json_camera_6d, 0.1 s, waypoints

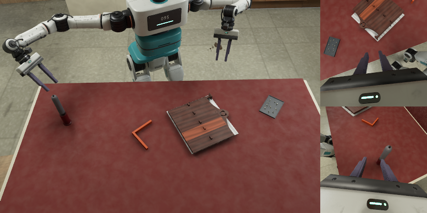R -572 -113 1371, 58 69 43, -46 71 -53, 54. L 352 -276 1502, -7 88 46, -98 -15 15, 39. Base. Camera 1235, -2 -61 -79
{"right": {"position": [-0.572, -0.113, 1.371], "rotation": [0.675, -0.108, -0.729, -0.460, 0.712, -0.531], "gripper": 0.054}, "left": {"position": [0.352, -0.276, 1.502], "rotation": [-0.199, 0.442, -0.874, -0.978, -0.152, 0.145], "gripper": 0.039}, "base": [0.000, 0.000, 0.000]}

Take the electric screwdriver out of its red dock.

{"right": {"position": [-0.585, -0.092, 1.359], "rotation": [0.644, -0.079, -0.761, -0.524, 0.679, -0.514], "gripper": 0.054}, "left": {"position": [0.352, -0.276, 1.502], "rotation": [-0.199, 0.443, -0.874, -0.978, -0.153, 0.145], "gripper": 0.039}, "base": [0.000, 0.000, 0.000]}
